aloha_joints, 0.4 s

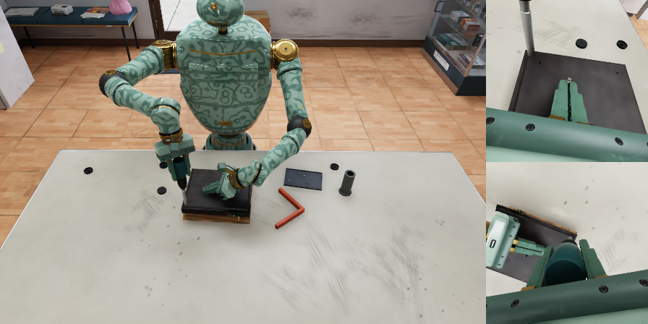R joints 108 26 -90 79 118 -97 53, 624 -112 219, 22 12 -97, 50 -87 0, 37. L joints 68 13 -58 63 -101 81 -93, 566 -44 83, -15 -81 -57, -98 18 0, 2. Torso joints 246. Base. Camera 1402 97 991, -74 -1 -68, -2 100 0
[1.185, 0.235, -1.010, 1.106, -1.770, 1.412, -1.622, 0.01, 1.891, 0.452, -1.567, 1.387, 2.066, -1.688, 0.934, 0.34, 0.246, 0.000, 0.000, 0.000]

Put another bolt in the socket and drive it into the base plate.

[1.184, 0.234, -1.015, 1.103, -1.776, 1.409, -1.621, 0.00, 1.898, 0.450, -1.563, 1.380, 2.079, -1.699, 0.929, 0.00, 0.246, 0.000, 0.000, 0.000]
